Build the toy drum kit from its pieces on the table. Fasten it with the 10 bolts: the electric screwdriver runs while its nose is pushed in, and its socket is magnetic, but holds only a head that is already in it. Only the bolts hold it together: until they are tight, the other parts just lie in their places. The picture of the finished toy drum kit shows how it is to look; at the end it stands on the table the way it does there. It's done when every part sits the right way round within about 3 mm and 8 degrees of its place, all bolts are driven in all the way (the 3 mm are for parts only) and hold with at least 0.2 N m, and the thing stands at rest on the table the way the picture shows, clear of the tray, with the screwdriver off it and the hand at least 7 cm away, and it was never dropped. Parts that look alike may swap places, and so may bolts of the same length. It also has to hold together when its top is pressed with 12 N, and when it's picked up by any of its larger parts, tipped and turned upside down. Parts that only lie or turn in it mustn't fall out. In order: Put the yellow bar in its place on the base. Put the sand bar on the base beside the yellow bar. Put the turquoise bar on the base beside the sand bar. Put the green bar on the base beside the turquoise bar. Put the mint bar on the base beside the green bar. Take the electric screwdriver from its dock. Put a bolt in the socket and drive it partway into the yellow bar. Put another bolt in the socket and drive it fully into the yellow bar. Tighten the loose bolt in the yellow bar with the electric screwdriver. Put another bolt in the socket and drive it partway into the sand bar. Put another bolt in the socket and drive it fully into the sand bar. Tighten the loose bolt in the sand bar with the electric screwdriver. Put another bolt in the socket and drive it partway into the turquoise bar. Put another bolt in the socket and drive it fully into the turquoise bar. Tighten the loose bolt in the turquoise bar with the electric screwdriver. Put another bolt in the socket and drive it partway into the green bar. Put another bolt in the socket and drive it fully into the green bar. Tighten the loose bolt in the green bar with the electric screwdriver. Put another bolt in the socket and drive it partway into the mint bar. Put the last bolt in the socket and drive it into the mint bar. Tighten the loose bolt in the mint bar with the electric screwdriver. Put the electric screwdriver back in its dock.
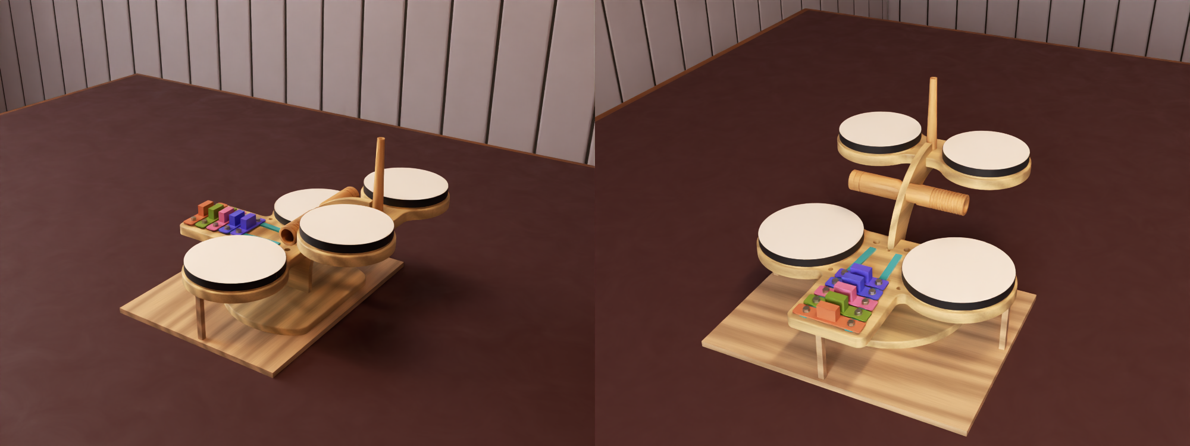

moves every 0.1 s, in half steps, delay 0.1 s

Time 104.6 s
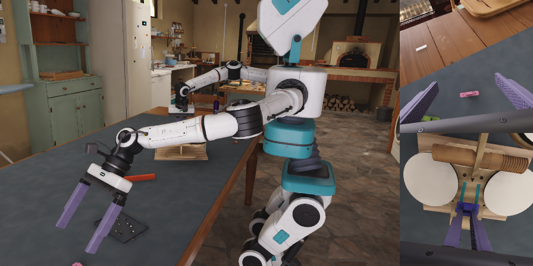C517 R478620619499597524401501490017e545533633 L430616397458577452423497563128e530546425

R498486501 L500546500500502500460
R504468505 L500548500500500500460
R517458513 L500540500500500500465
R537458527496500498500 L500524500
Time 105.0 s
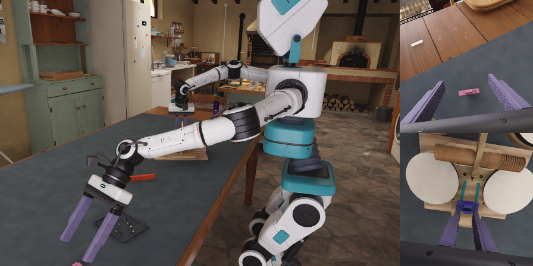C517 R479616619499597524401501490027e546529636 L430625397458577452423498564078e528549427

R558462544493500498500 L502510499
R574466557492500499500
R581466559492500499500
R581466559492500499500
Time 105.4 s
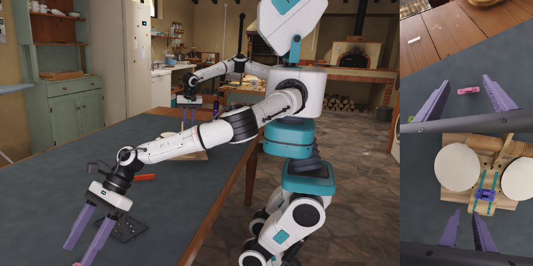C517 R493607629499598519401501489027e560522653 L430628397458577453423497564074e528549427

R581468559492500496500
R583470558492500496500
R583468558492502496500
R581466559492502496500e594494547
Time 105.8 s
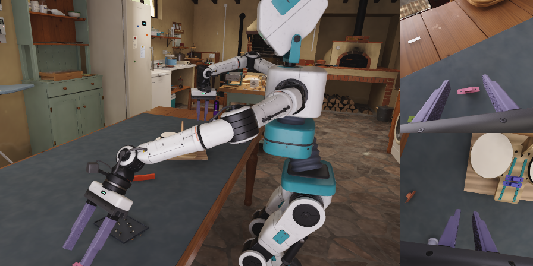C517 R510600642499599513401501489027e580520668 L430628397458577453423497564074e528549427

R580464561492500496500
R578466559492500499500
R580468558492500499500
R581468559492500496500
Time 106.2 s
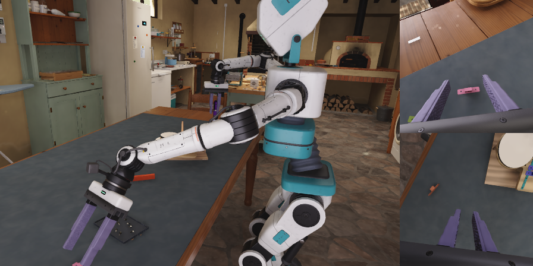C517 R528593655500600507401500489027e602523676 L430628397458577453423497564074e528550427

R580466558492500496500
R577466557493500498500
R572470554495500496500
R560476545495500496500
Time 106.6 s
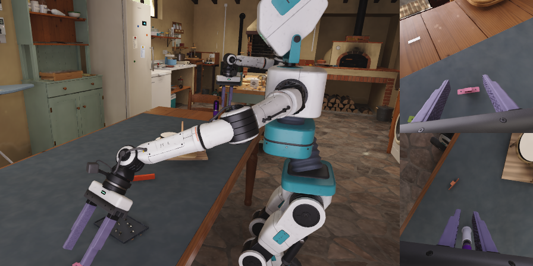C517 R545585667500600501401500489027e620530678 L430627397458577453423497564074e528550427

R540482530
R523490518498500497500
hold
hold
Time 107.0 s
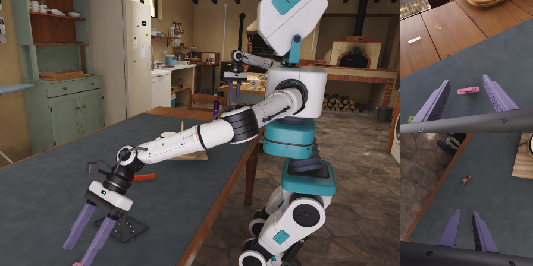C517 R552582672502600498401501489027e625533678 L430627397458577453423497564074e528550427

hold
hold
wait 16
L500502500500500500479
L501508502
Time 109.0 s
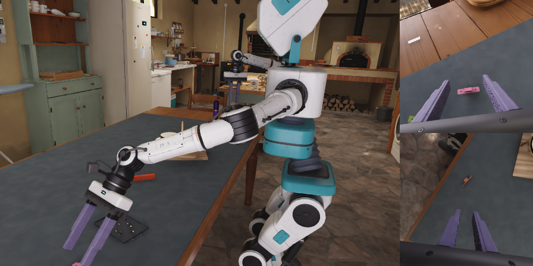C517 R552582673502600498401502489027e625532678 L430628397458577453423497564074e528550427

L500518503500500500460
L501526504500498500460
L502530503502498499460
L502526503
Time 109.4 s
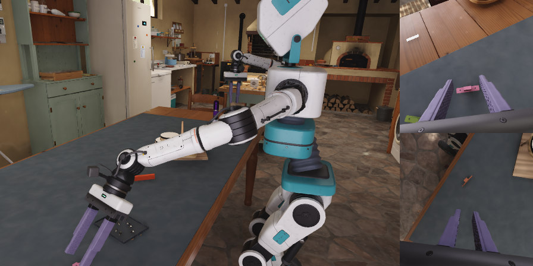C517 R552582673502600498401502489027e625532678 L430632397458577452423497563037e526551429

L501518502
L500510500
hold
hold
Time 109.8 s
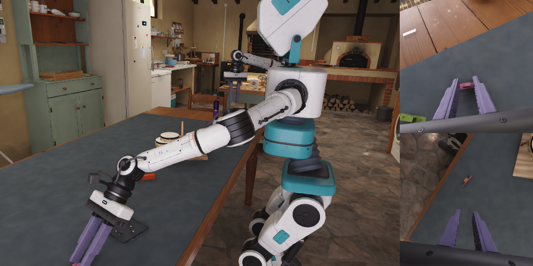C517 R552582673502600498401502489027e625532678 L430635397459578453423497563030e526552429

L501500502500500500470
hold
L500500500
hold
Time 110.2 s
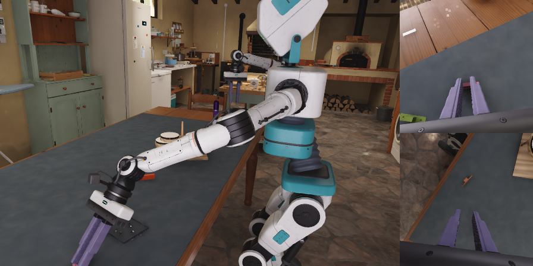C517 R552582673502600498401502489027e625532678 L430635398459578453423497563017e526552429

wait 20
L500498500
L500486500
L500472503
L506460515503492500500
L512450533506480498500
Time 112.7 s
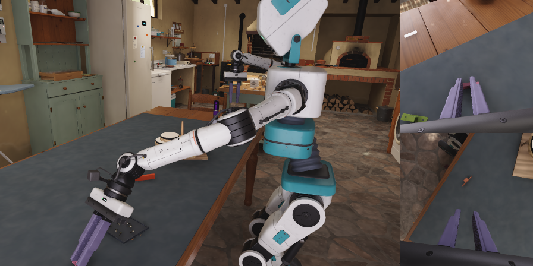C517 R552582672502600498401502489027e625532678 L430632398459578453423497563017e527551428

L517442557511468494500
L523440578516460491500e469478525
L525442588516454491500
L526444593516452491500
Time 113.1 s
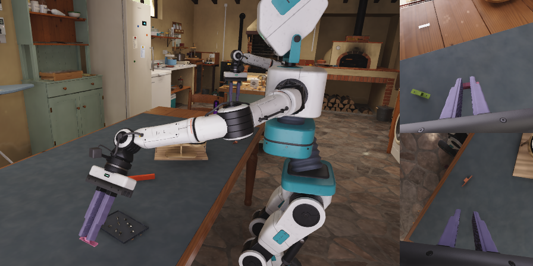C517 R552582673502600498401502489027e625531678 L434618412474584452409495541017e522546432

L527448594517452493500
L527450597516452495500
L528452599516450498500e462480546
Re502504499 L528454601516448498500
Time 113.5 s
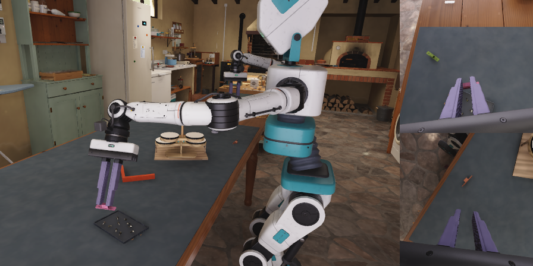C517 R552582672502600498401502489027e625530678 L440607432493590456400496506017e514543440

L527458604514448499500e467484547
Re499510498 L526460603513448500500
L524462607512446503500e475482543
Re502508499 L527472607511446502500
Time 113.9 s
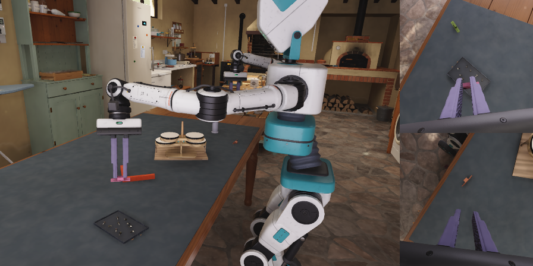C517 R552582673502600498401502489027e625531678 L444598451506594465404496472017e510541447

L524470609510446503500e480478540
Re500510500 L524478607510446503500e485470536
R500498500 L522474608508446504500e488462534
L527480607505444504500
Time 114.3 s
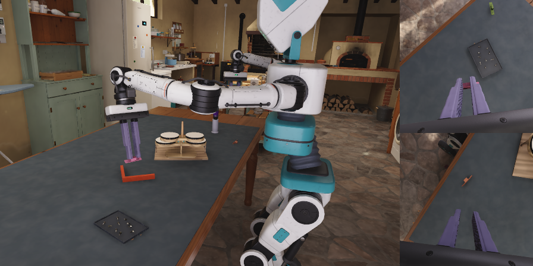C517 R552583672502600498401502489027e625532678 L450592477516596478427497432017e505535458

L523480612505444504500e487488540
Re502498499 L525488611504444502500
L522488611503444500500
L522488611503444500500
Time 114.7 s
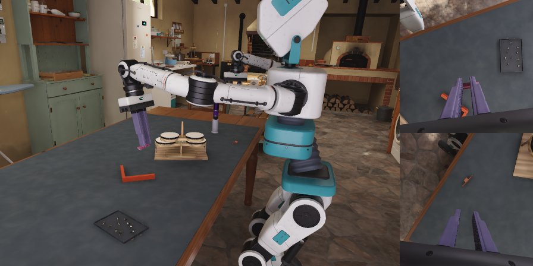C517 R552582673502600498401502489027e625532678 L456587501521597488461497408017e502533467

L522494611502444499500
L522494611500444497500
L524494609500444497500
L522494611502444496500
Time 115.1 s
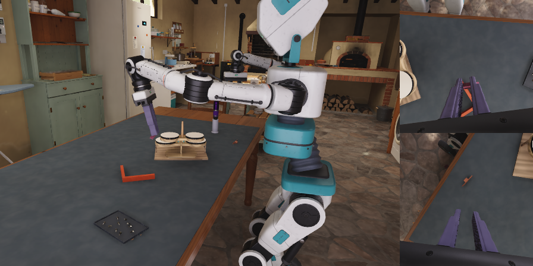C517 R552582673502600498401502489027e625532678 L461586524525597498502497400017e500534478

L521498609502444493500e496500548
L521502609504444492500
L521506609505442494500
L520508612507444492500
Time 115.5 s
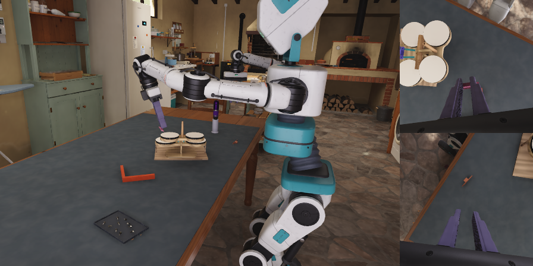C517 R552582673502600498401502489027e625531678 L466586548528595510543497410017e499535488

L520510612508444491500e502510536
L520516612508444491500
L518520609511444492500
L518522609514446492500
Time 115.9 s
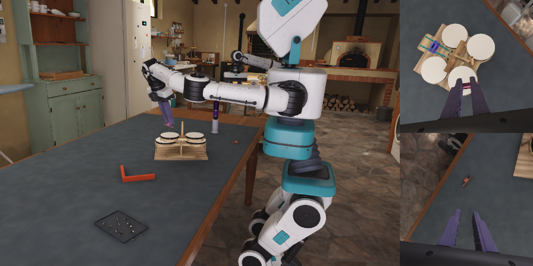C517 R553583673502600498401502489027e625533678 L471588570527593524573497431017e499537494

L516530610517446493500
L516534610517448493500e501524514
L514538607518448494500
L512544600519448499500
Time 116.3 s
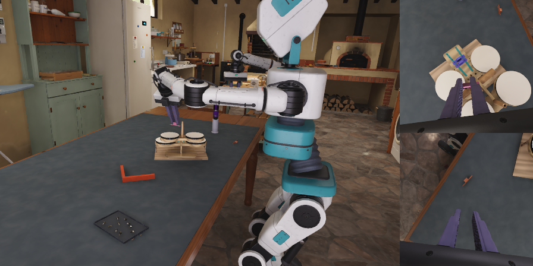C517 R552582673502600498401502489027e625533678 L476595597517587546595497469017e500544500

L510548597520450500500
L509546593519454499500
L507540567514466499500
L509534543511482502500e515560517
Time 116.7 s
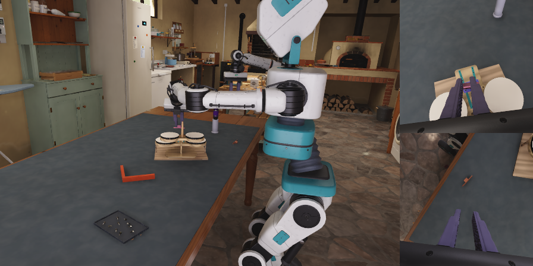C517 R552582673502600498401502489027e625533678 L478605618500580560600497504017e501550506

L503534520506490501500e521594512
L494536505503492500500e520576507
L494528499
L497510500
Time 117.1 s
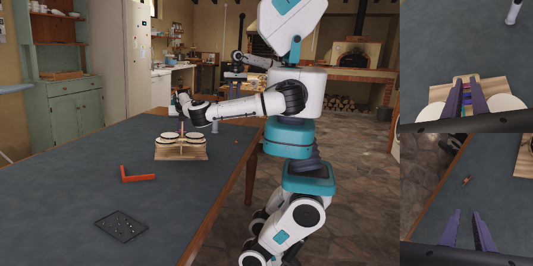C517 R552582673502600498401502489027e625532678 L479613622495578563599497512017e505564508

hold
hold
hold
hold
hold
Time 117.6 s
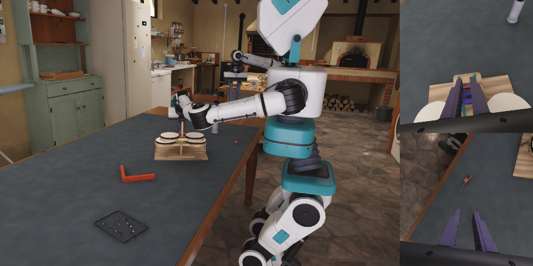C517 R552582673502600498401502489027e625532678 L478613622495578563599497512017e505565508

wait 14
L500502500
L502510499
L502518499
L502520499500502500500
L500516500
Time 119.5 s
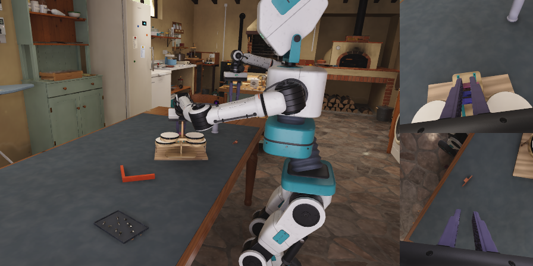C517 R552582673502600498401502489027e625532678 L479616621495578563599497511017e505566508

L500512500
L500510500
hold
hold
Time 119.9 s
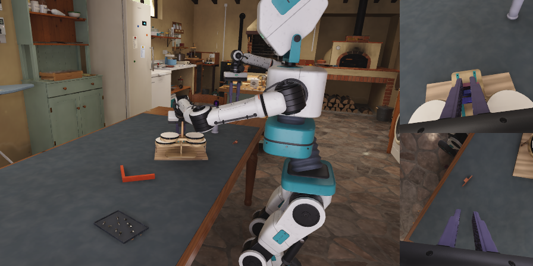C517 R553582672502600498401502489027e625532678 L479618621496578563599497511017e506567508

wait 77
L502506499497500500515
L502506499497500500510
hold
hold
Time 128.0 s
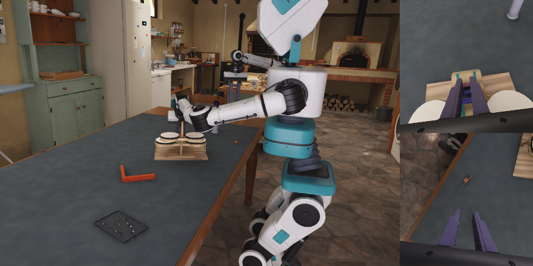C517 R552582673502600498401502489027e625532678 L479618621496578562599497511020e506567508

hold
L500490500
L500478500
L497464492500504500500
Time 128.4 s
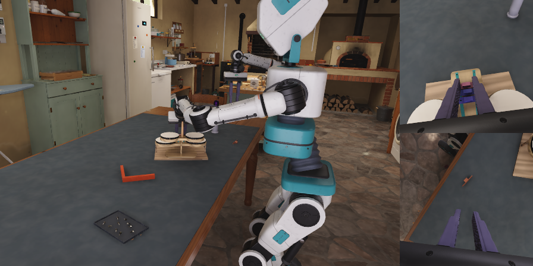C517 R552582673502600498401502489027e625532678 L479617621496578562599497511027e505566508

L495456479496510501503
L488452454491524502500
L482452429487538502505
L477452412482546503500
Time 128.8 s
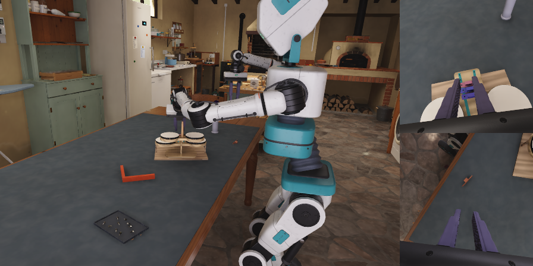C517 R552582673502600498401502489027e625532678 L477608614503581559600498498032e503560504

L480452405481550501500
L480456403482552503500
L480460398484552505505e491450494
L477464395485554506500
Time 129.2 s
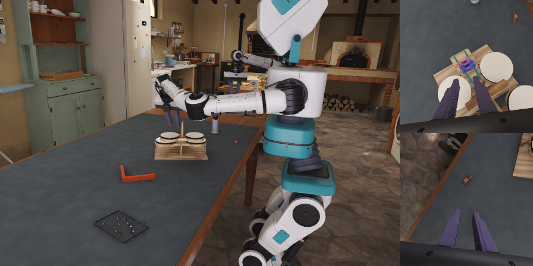C517 R552582673502600498401502489027e625532678 L472597593519588544592499462037e500551502

L478468392486554508500
L480472393486554508500
L479474391487556510505
L479480391488556511500
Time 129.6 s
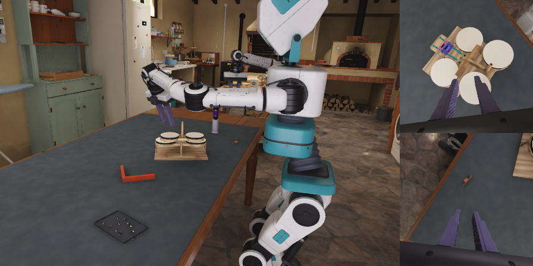C517 R552582673502600498401502489027e625531678 L467590570528593526570499429042e499543499

L480484388490556510500
L481486387493558508500
L481490387493558508504e498478454
Re500504500 L482492389496556508500e500468443
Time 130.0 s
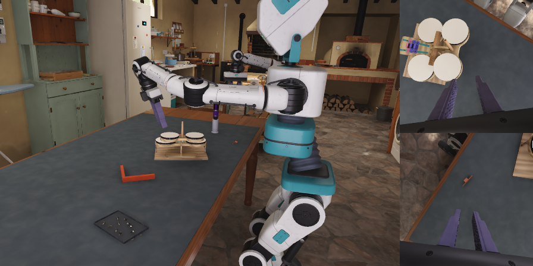C517 R552582673502600498401502489027e625531678 L462587546528596509534498406046e499539490

L484494387498556507503e504464435
L486498386498556504500e507472435
L488496390498558504500e511470437
L491502390500558503500
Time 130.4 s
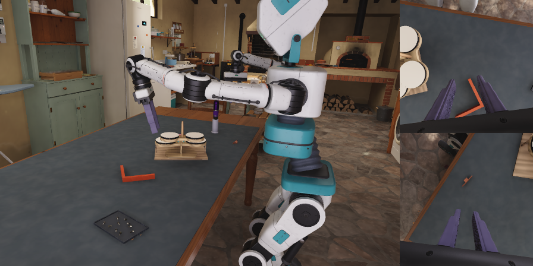C517 R552582673502600498401502489027e625532678 L458585522524597496492498400049e500532476

L491504390498556501505e516482438
L492504392497556500500
L495504392499556498500
L496506391499556498500
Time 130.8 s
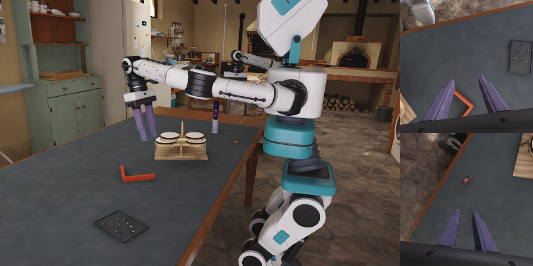C517 R552582673502600498401502489027e625532678 L456586498519597486451497413054e504530462

L495508389496556498504e526498438
L498512390495556496500
L499514391495556496503
L501518390492556496500
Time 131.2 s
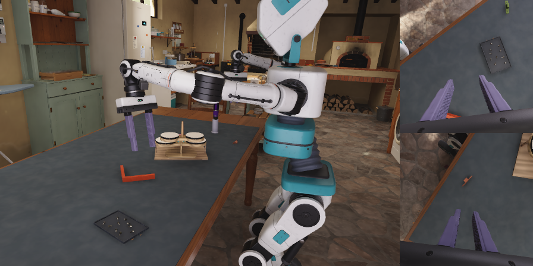C517 R552582673502600498401502489027e625532678 L456588478514597478423497437058e508530451

L502518392490556497500
L503520393490554497500
L504524395490554497504e550508440
L507530395489552498500
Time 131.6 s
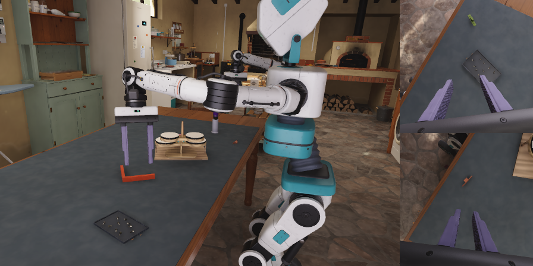C517 R552582673502600498401502489027e625532678 L456593451504594467402497479065e520533435

L507532395487552500500
L507536398487552502500
L505538399485550503504
L506540401485548503500
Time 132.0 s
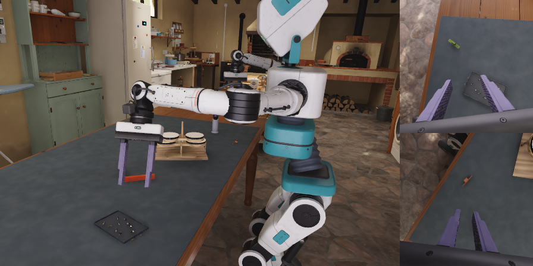C517 R552582673502600498401502489027e625533678 L458599432491592461401496514065e530537425

L507544405486548505500
L509546408486548508500
L511548410484546509504
L510550413486546511500
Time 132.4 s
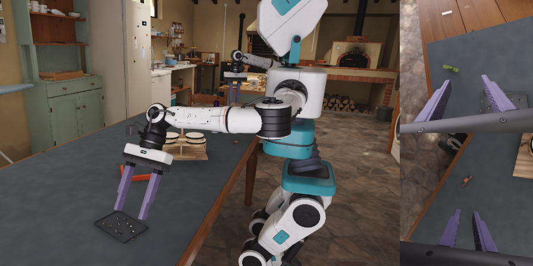C517 R552582673502600498401502489027e625533678 L460610409470585458415496553073e553544413

L511552414488546511500
L510548426490538510500
L507544442492528509500e541508495
L502540466494518505500
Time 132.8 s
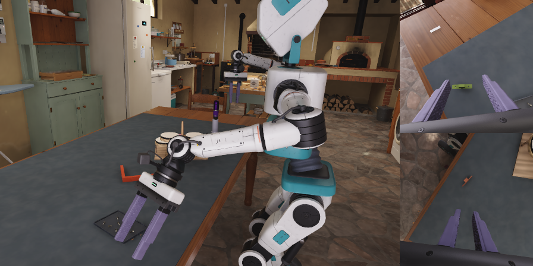C517 R553582672502600498401502489027e625533678 L462621392452579463435497576073e566546410

L500532487497508502504
L500522497
hold
hold
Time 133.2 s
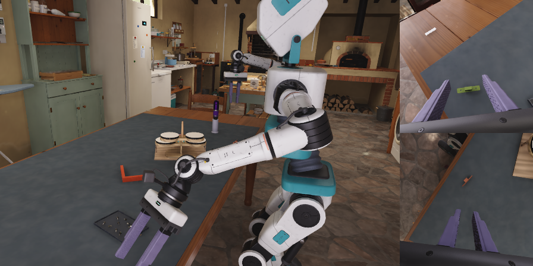C517 R552582673502600498401502489027e625533678 L463627388448578464440497580073e566546410

L500500500500500500504
L498500501500500500497
hold
L500500500
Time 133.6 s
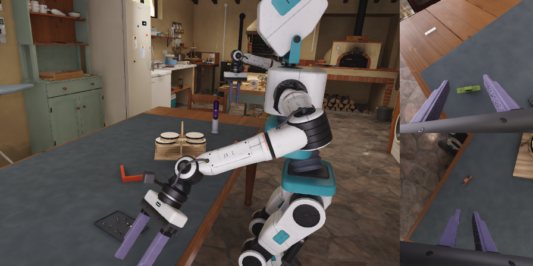C517 R552582673502600498401502489027e625533678 L463627389448577464440497580076e566546410

hold
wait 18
L500500500500500500479
L500508500
L501518502501500502460
